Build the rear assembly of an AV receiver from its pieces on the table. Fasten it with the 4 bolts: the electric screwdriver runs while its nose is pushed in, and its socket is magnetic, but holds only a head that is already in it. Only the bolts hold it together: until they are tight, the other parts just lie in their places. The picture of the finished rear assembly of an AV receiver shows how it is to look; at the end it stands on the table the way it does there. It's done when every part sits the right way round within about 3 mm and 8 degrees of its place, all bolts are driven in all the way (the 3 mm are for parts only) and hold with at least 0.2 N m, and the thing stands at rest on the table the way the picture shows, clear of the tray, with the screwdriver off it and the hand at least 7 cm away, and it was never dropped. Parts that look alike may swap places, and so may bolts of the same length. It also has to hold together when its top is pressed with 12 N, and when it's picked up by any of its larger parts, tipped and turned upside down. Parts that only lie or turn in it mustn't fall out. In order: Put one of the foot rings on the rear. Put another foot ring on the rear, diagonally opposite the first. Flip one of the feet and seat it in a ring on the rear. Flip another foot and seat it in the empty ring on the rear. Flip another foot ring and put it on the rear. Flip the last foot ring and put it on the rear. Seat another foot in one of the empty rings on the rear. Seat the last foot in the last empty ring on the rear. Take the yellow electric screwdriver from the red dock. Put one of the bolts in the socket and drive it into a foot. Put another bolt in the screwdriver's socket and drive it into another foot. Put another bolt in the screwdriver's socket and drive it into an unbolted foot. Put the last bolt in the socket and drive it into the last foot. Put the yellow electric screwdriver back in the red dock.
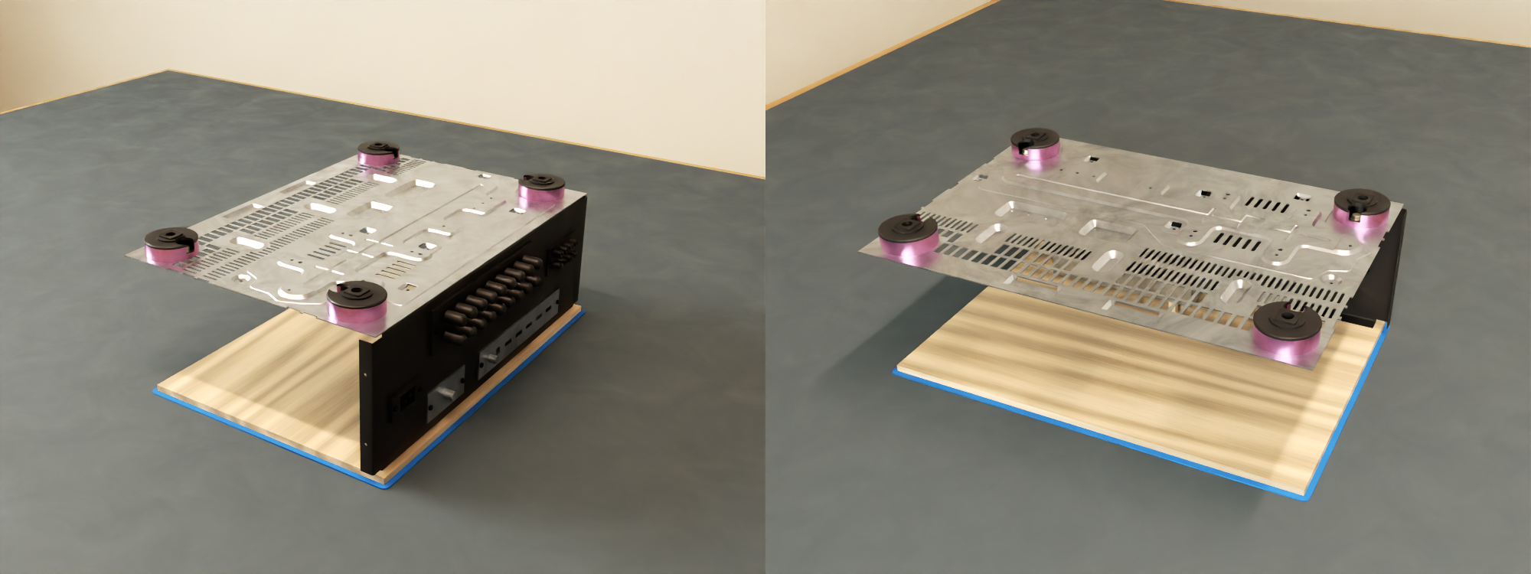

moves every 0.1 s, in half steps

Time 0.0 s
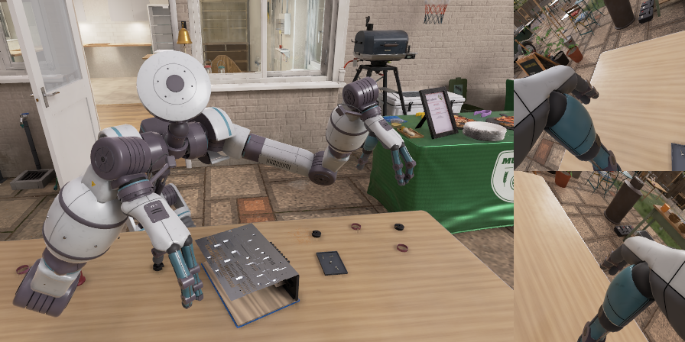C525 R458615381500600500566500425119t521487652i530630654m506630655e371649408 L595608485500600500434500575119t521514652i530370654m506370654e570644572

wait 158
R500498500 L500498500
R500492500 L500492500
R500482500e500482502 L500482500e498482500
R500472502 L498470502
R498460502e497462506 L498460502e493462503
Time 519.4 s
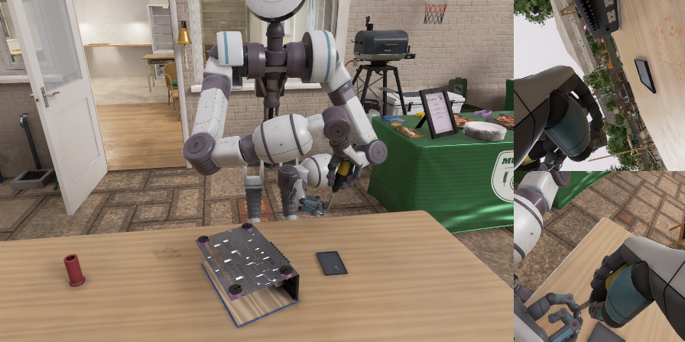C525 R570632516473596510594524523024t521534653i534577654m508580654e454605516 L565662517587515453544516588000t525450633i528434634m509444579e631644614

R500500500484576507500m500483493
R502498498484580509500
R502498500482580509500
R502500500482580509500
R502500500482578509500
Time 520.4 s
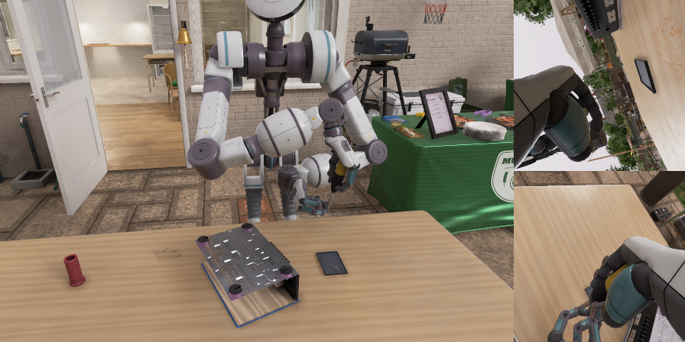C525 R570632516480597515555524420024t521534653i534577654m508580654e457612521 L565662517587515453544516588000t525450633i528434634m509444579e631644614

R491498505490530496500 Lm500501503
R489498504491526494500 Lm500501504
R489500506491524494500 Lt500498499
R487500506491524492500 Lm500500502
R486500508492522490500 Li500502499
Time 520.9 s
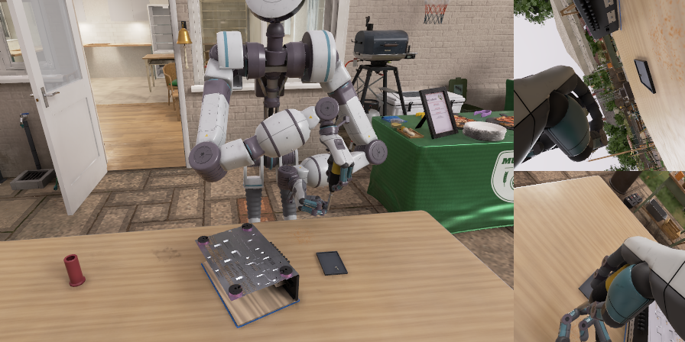C525 R568632516488599512538515409024t521534653i534577654m508580654e457616524 L565662517587515453544516588000t525450633i528434634m509445582e631644614

R485500505494518489500 Lt500497499
R484500507494516489500 Lm500500499
R486500508494508491500 Lm500500499
R491502506495488493500 Lm500500501
R493502505497468495500
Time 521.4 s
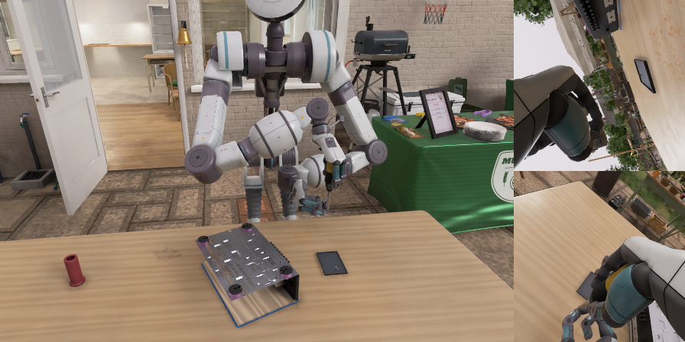C525 R565632518499600506530506405024t521534653i534577654m508580654e451619527 L565662517587515453544516588000t525450633i528434634m509445583e631644614

R493502505497460495500
R495502505496452497500 Lm500500499
R497502504498438500500 Lt500496498i500503499m500500498
R498500502498424500500 Li501504498m500499497
R498500500500420500500 Lt500495498m500499497
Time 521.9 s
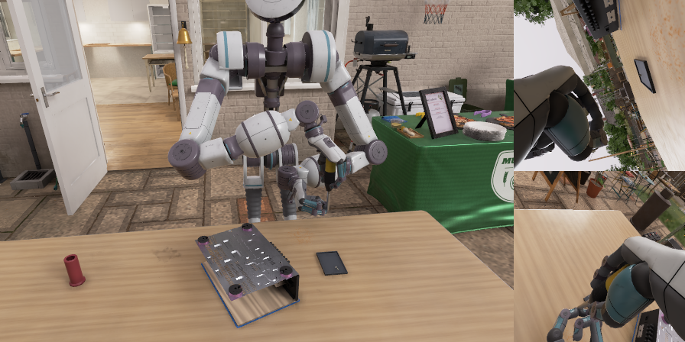C525 R564632519498600503570503429024t521534653i534577654m508580654e437613526 L565662517587515453544516588000t525450633i528434635m509445582e631644614

R498500502500434500500
R500498502500462500500 Lm500500498
Lt499496498m500500499
Lt499498499i500502499m500500501
Lm500501502
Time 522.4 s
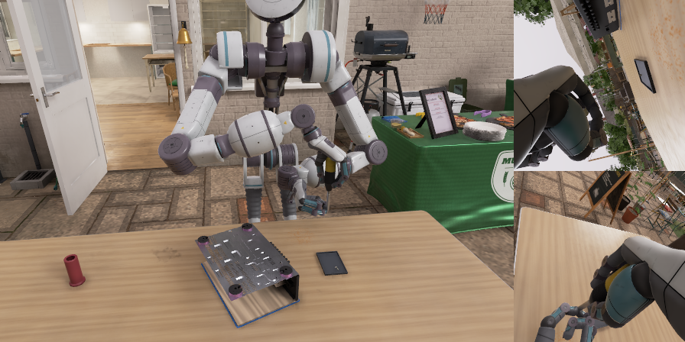C525 R564632519497600502588503453024t520534653i534577654m508580654e432608524 L565662517587515453544516588000t525449633i528434635m509444579e631644614

Lm500501503
Lm500501503
R500500500e556636595
hold
hold
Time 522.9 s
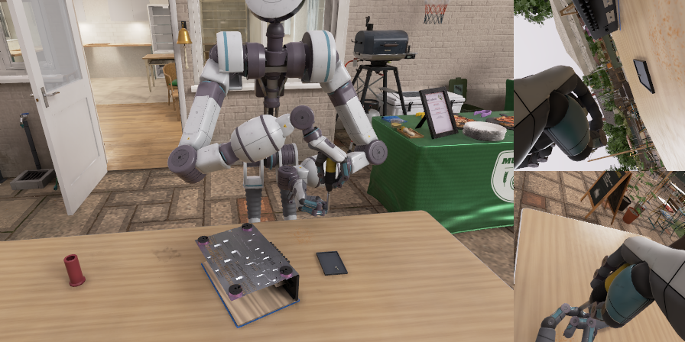C525 R564632519498600503588503453024t520534653i534577654m508580654e437621533 L565663517587515453544515588000t525450633i528434635m509446583e632644614

Rt503531489 Lm500499499
hold
Lt500498499
Lt500499499i500501499m500500501
hold
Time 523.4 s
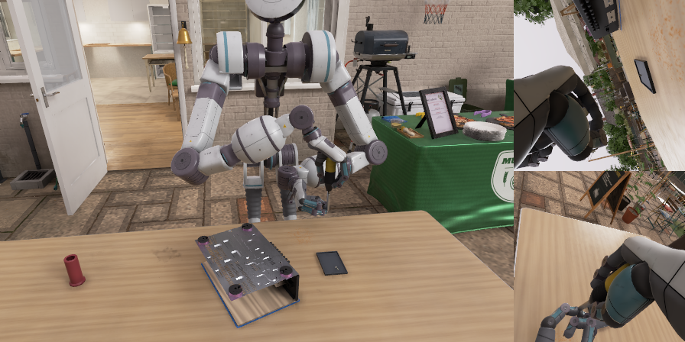C525 R564632519497600502588503453024t520534653i534577654m508580654e439625536 L565662517587515453544516588000t525450633i528434635m509445583e631644614

Lm500501502
hold
R500498500 Lm500500502
R500494500
R500490500m500483492
R500484500 Lm500500501
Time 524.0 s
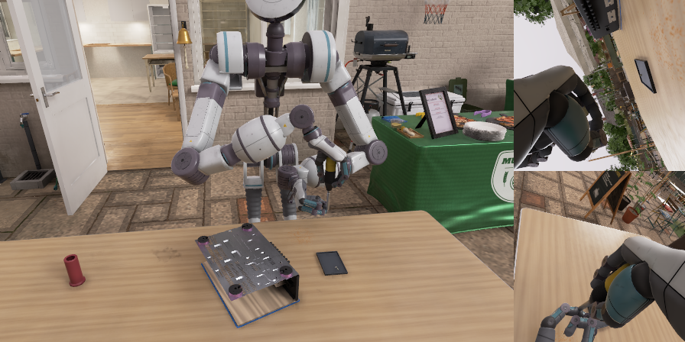C525 R564631519497600502588503453024t520534653i534577654m508580654e439625535 L565662517587515453544516588000t525450633i528434635m509445585e631644614

R500476500
R500470500
R500470500 Li500501500
R500474500
R500498500
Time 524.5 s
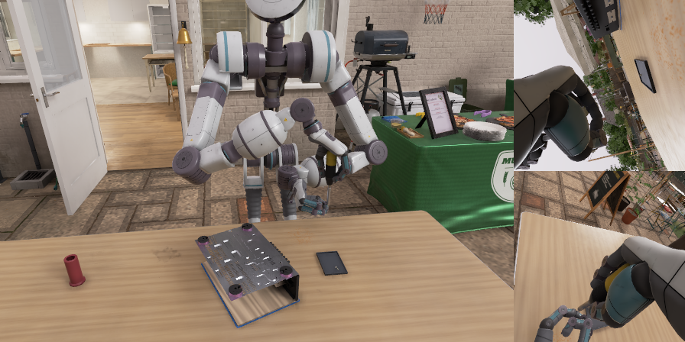C525 R564626519497600502588503453024t520534653i534577654m509580654e441623533 L565662517587515453544516588000t525450633i528434635m509445586e631644614

Lt500499500
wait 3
Lm500500501
hold
hold
Rt504531489
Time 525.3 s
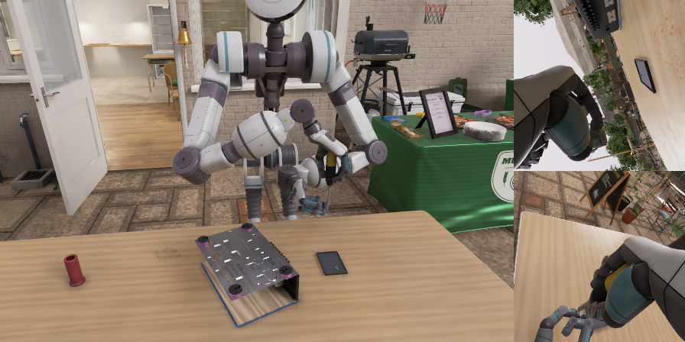C525 R564627519497600502588503453024t520534653i534577654m509580654e441623533 L565662517587515453544516588000t525450633i528434635m509445587e631644614

hold
hold
hold
Rt503531489
hold
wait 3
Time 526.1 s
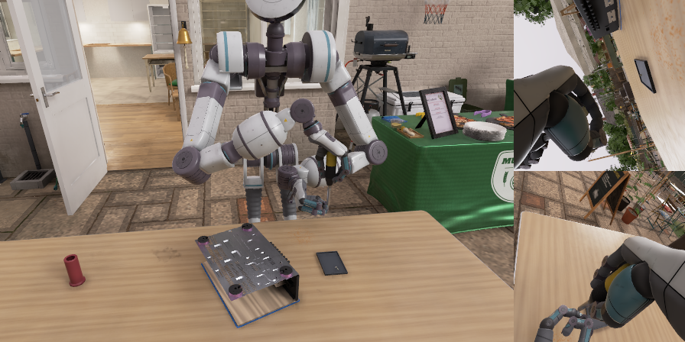C525 R564627519497600502588503453024t521534653i534577654m509580654e441623533 L565662517587515453544516588000t525450633i528434635m509445587e631644614

hold
hold
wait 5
R500496500
R498490498
R497480493500504500500
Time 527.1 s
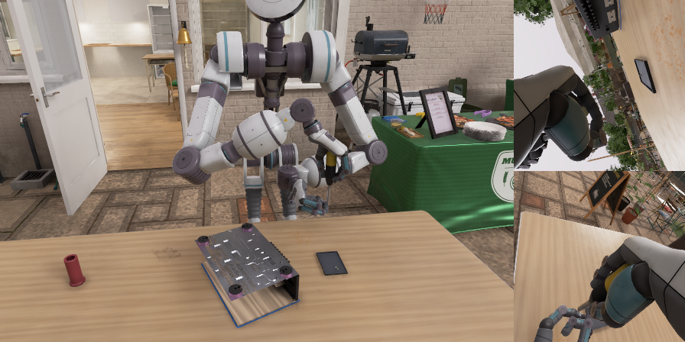C525 R564626519497600502588503453024t521534653i534577654m509580654e441623533 L565662517587515453544516588000t525450633i528434635m509445587e631644614

R493464481502508502500
R487450469501514504500 L502498498
R478438449503520505500 L509494495501500504500
R470436438503524505500 L519490493505500509500
R467438423505528507500 L537482488509500518500
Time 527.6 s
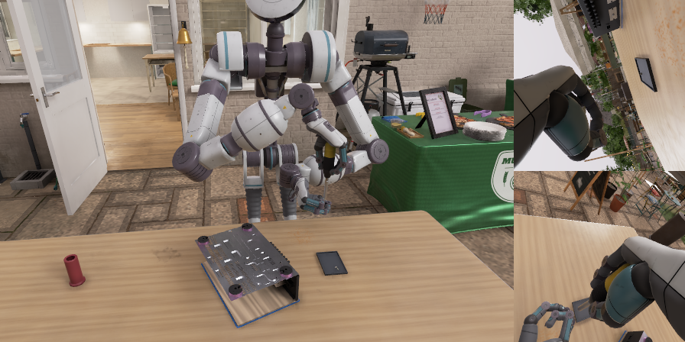C525 R559613508495600505580507440024t521534653i534577654m509580654e443617527 L568661516587519454544516589000t525449633i528434635m509445587e633643614

R462446414505528507500 L551476485514500525500
R461456410505528507500 L565468479517500531500
R458466405505530507500 L573464476518500536500e573446503
R458474403505530507500 L578462473518500536500
R455480401505530505500 L580462471518498536500
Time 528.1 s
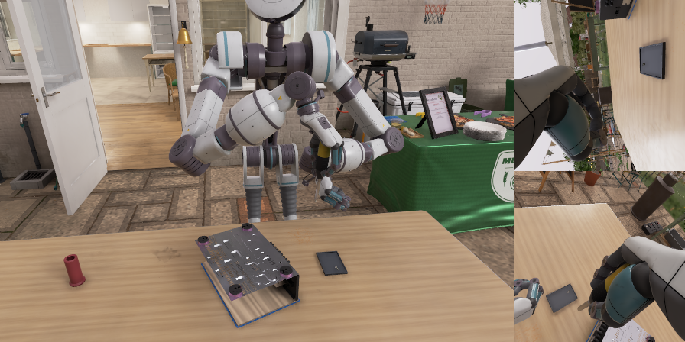C525 R550605487491599512563515424024t521534653i534577654m509580654e442608520 L583655512579546458540514591000t525449633i528434635m509445587e649632616

R455490399505528505500 L580462471518498536500
R453500400505528505500 L580460473518500538500e580412506
R453510400505528505500 L579464475520500538500
R454518403505530505500 L580464473520500538500
R454528407506530503500 L580466473520500538500
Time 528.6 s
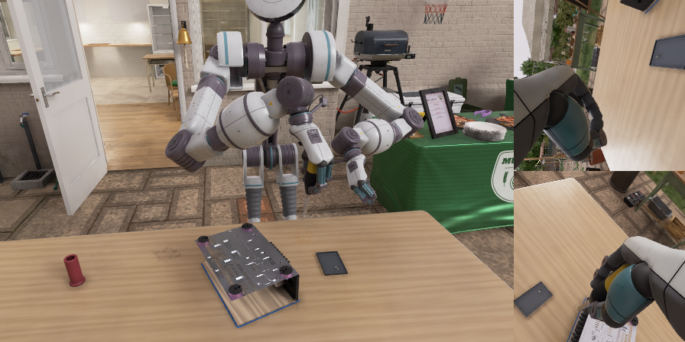C525 R537606460492597521540523411024t521534653i534577654m509580654e441602517 L603646504558576470535510593000t525449633i528434635m509445587e668611618

R455538409506530503500 L580464471518498538500
R456544413506528503500 L582464472518498538500
R459552420506528503500 L582466472518500538500e556388518
R467552431504524503500e500498500 L584466472518500538500
R475548447502520502500 L584468472520500538500
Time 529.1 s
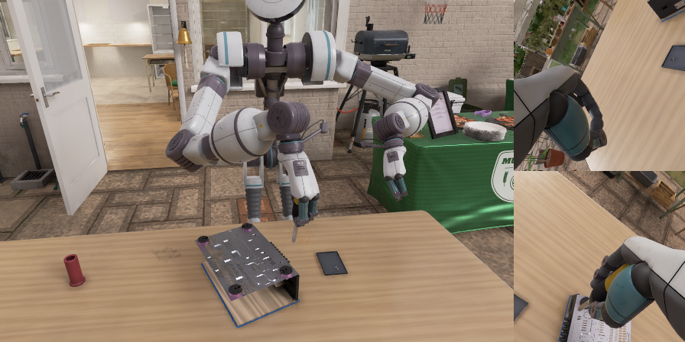C525 R527618441496596529518530406024t521534653i534577654m509580654e441602516 L622638498531594484532505595000t525449633i528434635m509445587e683585622

R484534463500516502500 L584466472520498538500
R488526478500510500500 L582470474518498538500
R495514491 L574474474514500533500
L563478477511500528500
L543486485511500520500
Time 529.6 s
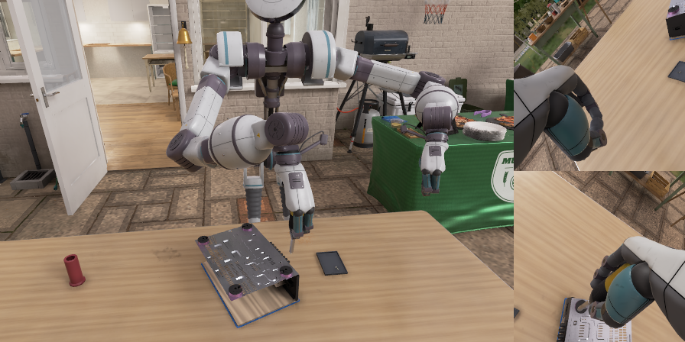C525 R525623437498595530512530405024t521534653i534577654m509580654e442602517 L639632492504600497530501595000t525449633i528434635m509445587e687571624

R500498500 L528492493508500514500
L511496498
hold
hold
hold
hold
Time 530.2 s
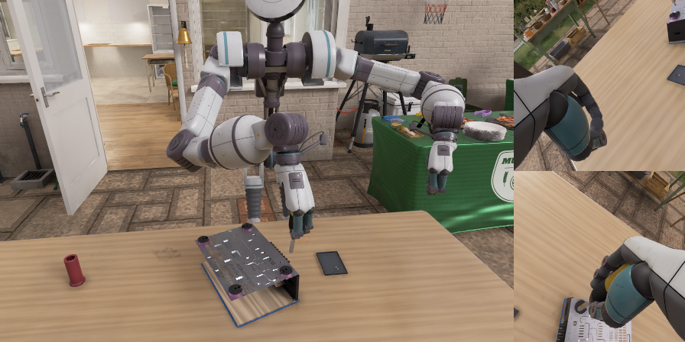C525 R525623437498595530512530405024t521534653i534577654m509580654e442602517 L641631492500600500531500595000t525449633i528434635m509445587e687570624

hold
hold
hold
hold
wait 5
R496502497t504531489
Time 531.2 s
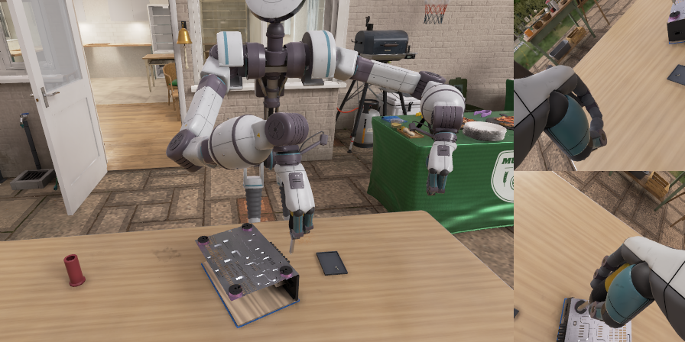C525 R525623437498595530512530405024t521534653i534577654m509580654e442602517 L641631492500600500530500595000t525449633i528434635m509445587e687570624

R491508492
R482518485
R476526477t503531489
R474530475
R478530478
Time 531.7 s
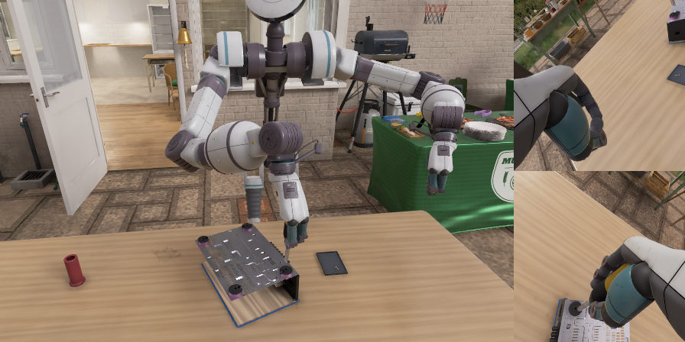C525 R521628432497595530512530405024t521534653i534577654m509580654e440603517 L641631492500600500530500595000t525449633i528434635m509445587e687570624

R484526487
R492524497
R497518504
R501514506
R499508504
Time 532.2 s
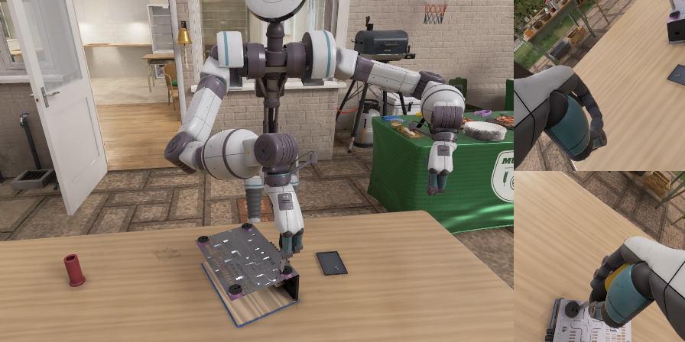C525 R519634431498595530512530405024t521534653i534577654m509580654e439605519 L641631492500600500530500595000t525449633i528434635m509445587e687570624

R500506502
hold
hold
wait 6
R502498500
R502500500
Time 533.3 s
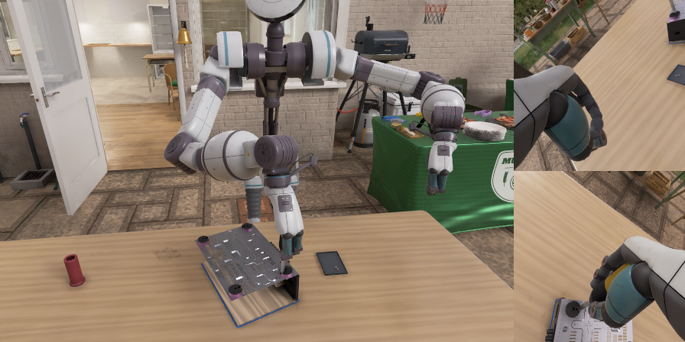C525 R519635431498595530512530405024t521534653i534577654m509580654e439605519 L641631492500600500530500595000t525449633i528434635m509445587e687570624

hold
R500500502
hold
R500500500
R500500500
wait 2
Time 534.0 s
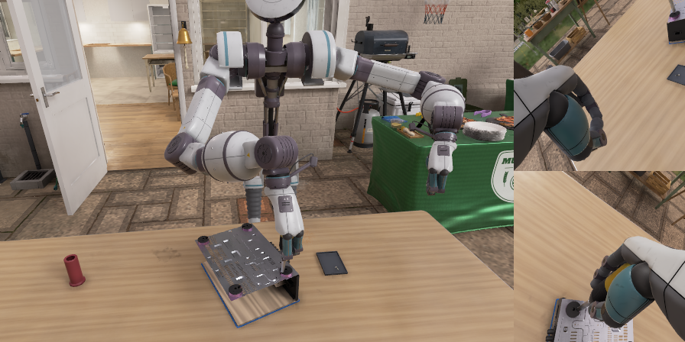C525 R519636432498595530512530405024t521534653i534577654m509580653e439606520 L641631492500600500530500595000t525449633i528434635m509445587e687570624

R500502500
Rm499483493
hold
Re517520509
Rt502531489
hold
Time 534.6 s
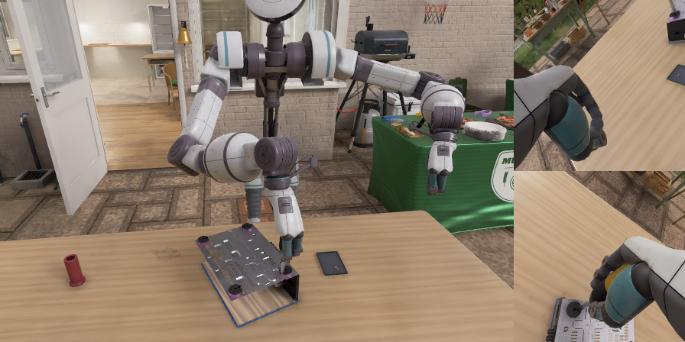C525 R519636432498595530512530405023t521534653i534577654m508580653e441608521 L641631492500600500530500595000t525449633i528434635m509445587e687570624

hold
R500498500
R498496498
hold
R500498498
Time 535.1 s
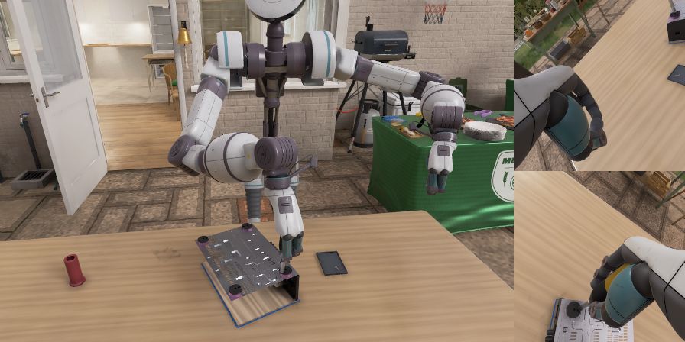C525 R519636431498595530512530405023t521534653i534577654m508580654e441608521 L641631492500600500530500595000t525449633i528434635m509445587e687570624

R500500498
R500500498
R500500498
R500500502496500499500
R498498512488500498500
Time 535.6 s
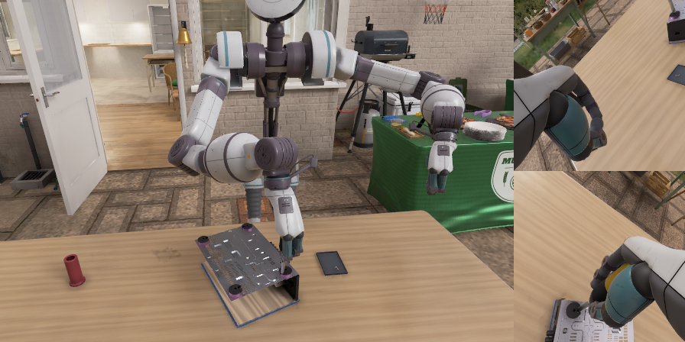C525 R519636431498596529512529405023t521534653i534577654m508580654e441608521 L641631492500600500530500595000t525449633i528434635m509445587e687570624

R496496524480500499500
R494496532476500498500 L500498500
R494498532476500496500
R494500532476500496500
R497500528480500497500
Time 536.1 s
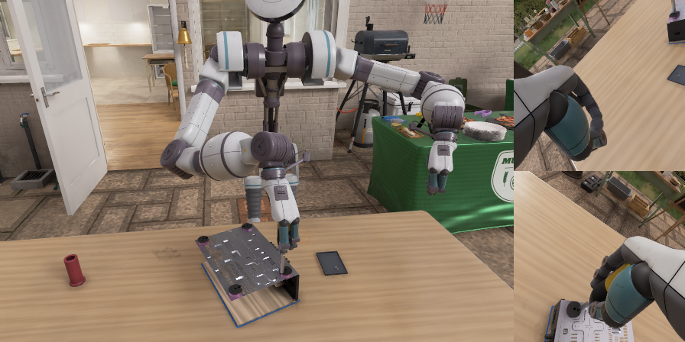C525 R518635438500600509512509401023t521534653i534577654m508580654e432615529 L641631492500600500530500595000t525449633i528434635m509445587e687570624

hold
R499500506
R500500502500500500500
hold
R499498504t502531489
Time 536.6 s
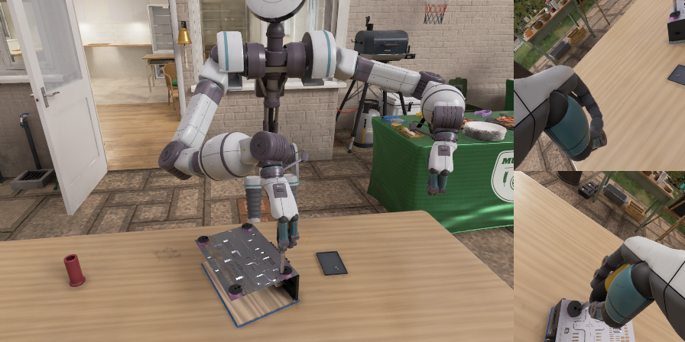C525 R518636439501600506513505401023t521534653i534577654m508580654e429617532 L641631492500600500530500595000t525449633i528434635m509445587e687570623

L500500502
hold
R500500500
hold
hold
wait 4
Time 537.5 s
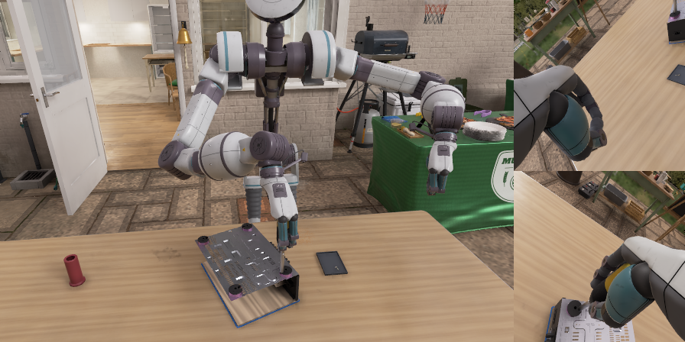C525 R518636439501600506513505401023t521534653i534577654m508580654e429617532 L641631492500600500530500595000t525449633i528434635m509445587e687570624

Re565562532
hold
hold
R500494498t502531489
hold
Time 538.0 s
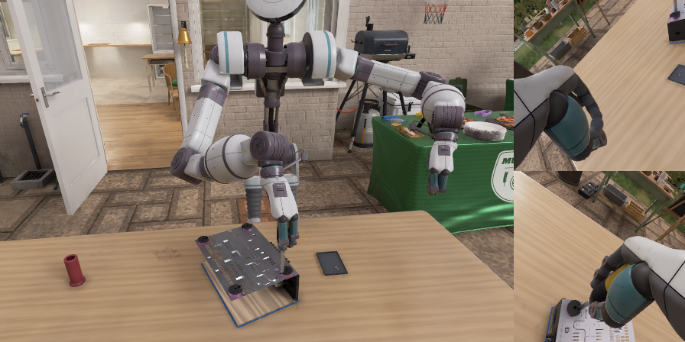C525 R518636439501600506513505401023t521534653i534577654m508580654e437625536 L642631492500600500530500595000t525449633i528434635m509445587e687570624

hold
hold
hold
hold
hold
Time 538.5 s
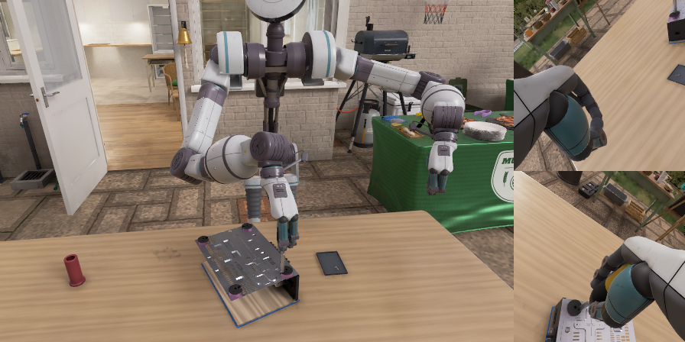C525 R518636439501600506513506401023t521534653i534577654m508580654e437625536 L641631492500600500530500595000t525449633i528434635m509445587e687570623

hold
hold
hold
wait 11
Rt501531489
hold
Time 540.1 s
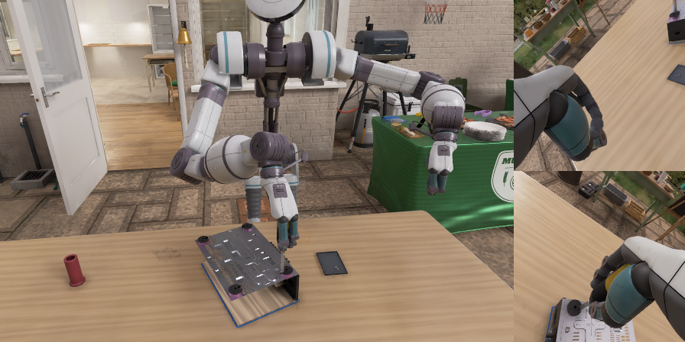C525 R518636439501600506513506401023t521534653i534577654m508580654e437625536 L641631492500600500530500595000t525449633i528434635m509445587e687570624

hold
R498500502
Rt502531489
R498498502
R498498502
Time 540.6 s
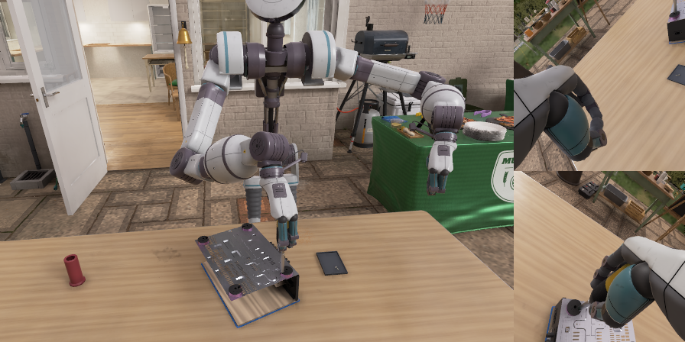C525 R518636440501600506513505401023t520534653i534577654m508580654e437625536 L641631492500600500530500595000t525449633i528434635m509445587e687570624

R497500504
hold
R501498504
R504498503
R506500501
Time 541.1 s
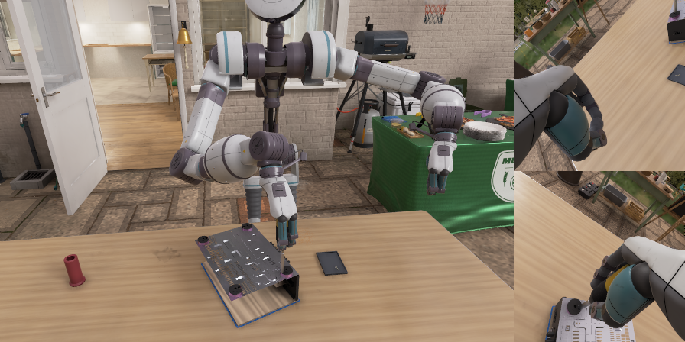C525 R517636440501600505513505401023t520534653i534577654m508580654e436625537 L641631492500600500530500595000t525449633i528434635m509445587e687570623

R502500498
R500498498
R496498497
R494498497
R496498497
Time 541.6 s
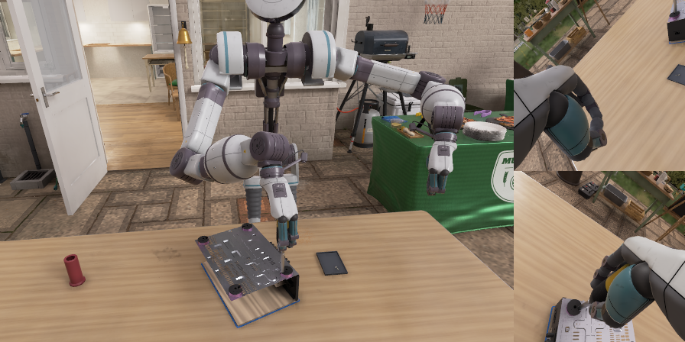C525 R517636440501600505513505401023t520534653i534577654m508580654e437625536 L641631492500600500530500595000t525449633i528434635m509445587e687570624

R500498498
R504498499
R504498501
hold
R499500504
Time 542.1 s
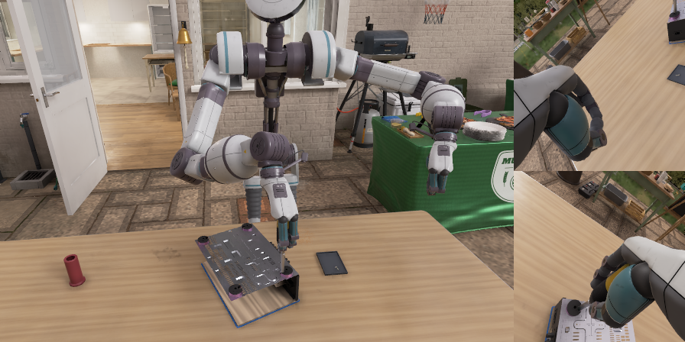C525 R518636439501600506513506401023t520534653i534577654m508580654e437625536 L641631492500600500531500595000t525449633i528434635m509445587e687570623

hold
hold
hold
hold
hold
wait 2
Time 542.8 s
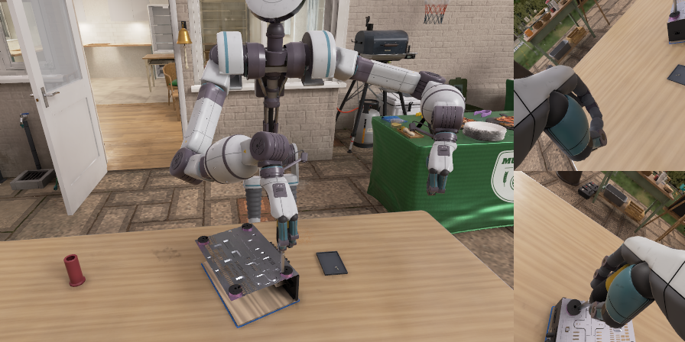C525 R518636440501600505513505401023t520534653i534577654m508580654e437625536 L641631492500600500530500595000t525449633i528434635m509445587e687570623

Re557538524
R500498500
hold
Rt503531489
hold
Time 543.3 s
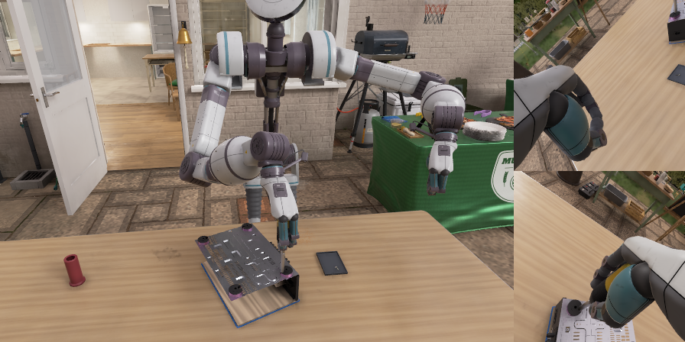C525 R518636440501600506513505401023t520534653i534577654m508580654e444630539 L641631492500600500530500595000t525449633i528434635m509445587e687570624

hold
hold
R500500500
hold
hold
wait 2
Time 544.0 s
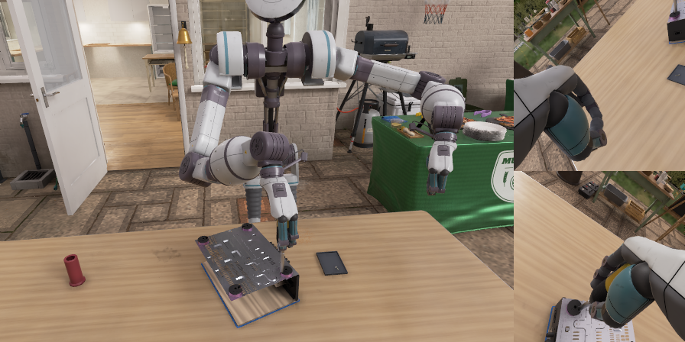C525 R518636440501600506513505401023t520534653i534577654m508580654e444630539 L641631492500600500530500595000t525449633i528434635m509445587e687570624

hold
hold
Ri497486495
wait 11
R500498502
hold
R502498502
hold
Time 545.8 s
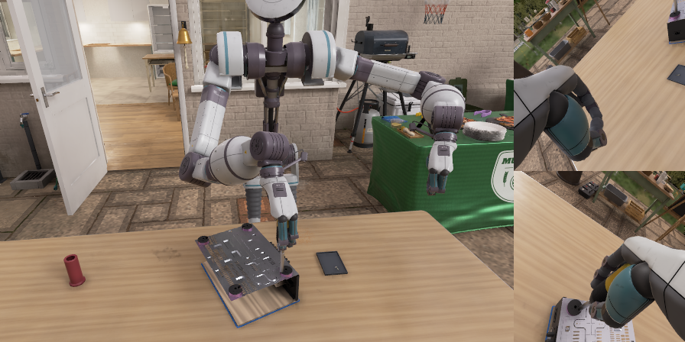C525 R518636440501600506513505401023t520534653i534577654m508580654e444630540 L641631492500600500530500595000t525449633i528434635m509445587e687570624

R504498503
R502498502
R498500502
hold
R494498499
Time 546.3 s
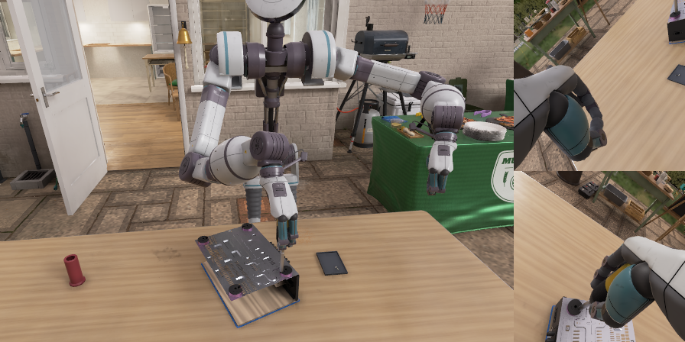C525 R517636440501600505513505401023t520534653i534577654m508580654e444630540 L641631492500600500530500595000t525449633i528434635m509445587e687570624

R498500498
R500504498
R505502497
R505500497
R503498496
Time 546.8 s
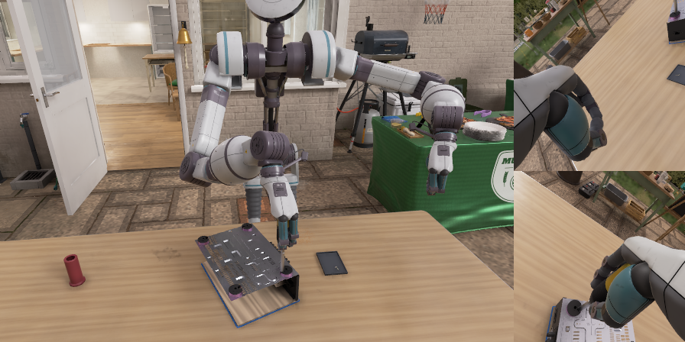C525 R518636440501600506513506401023t520534653i534577654m508580654e444630539 L641631492500600500530500595000t525449633i528434635m509445587e687570623

R498498498
R496498497
R496496501
hold
R501498504
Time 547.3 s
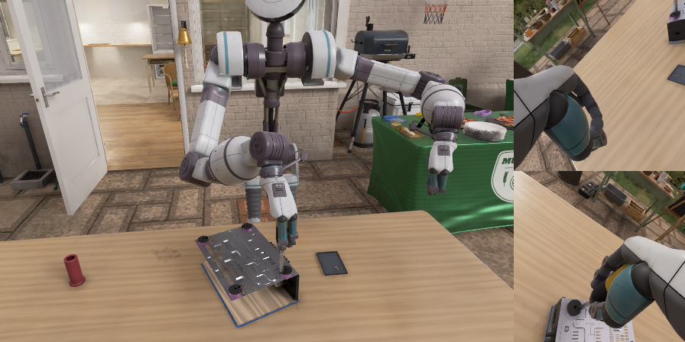C525 R517636440501600506513506401023t520534653i534577654m508580654e444630539 L641631492500600500530500595000t525449633i528434635m509445587e687570624

hold
R502500502
R500500500
hold
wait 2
Re549526519
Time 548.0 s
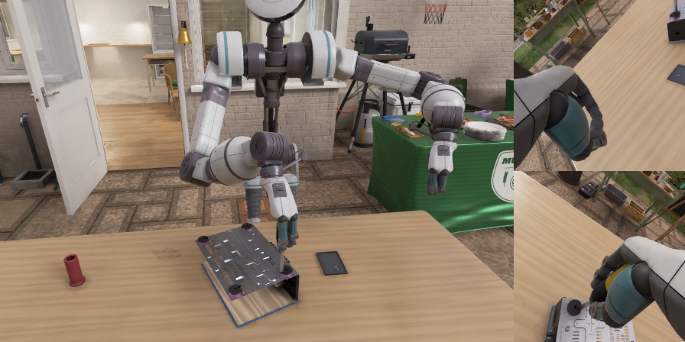C525 R517636440501600506513505401023t520534653i534577654m508580654e444630540 L641631492500600500530500595000t525449633i528434635m509445587e687570624

hold
hold
hold
hold
hold
